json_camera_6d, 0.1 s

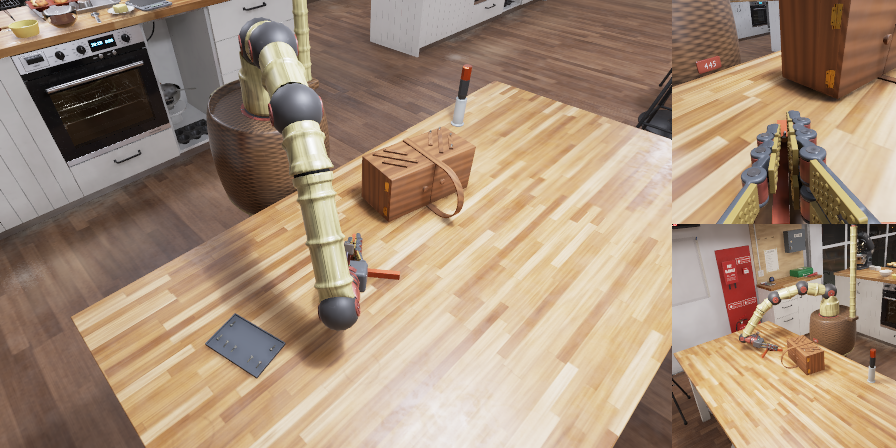R 46 51 1125, 14 -45 88, 99 7 -12, 6. Base. Camera 1587, -2 -74 -67
{"arm": {"position": [0.046, 0.051, 1.125], "rotation": [0.011, -0.892, -0.452, 0.990, 0.074, -0.122], "gripper": 0.006}, "base": [0.000, 0.000, 0.000]}

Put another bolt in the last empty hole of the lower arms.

{"arm": {"position": [0.046, 0.048, 1.122], "rotation": [0.012, -0.893, -0.450, 0.990, 0.074, -0.122], "gripper": 0.000}, "base": [0.000, 0.000, 0.000]}
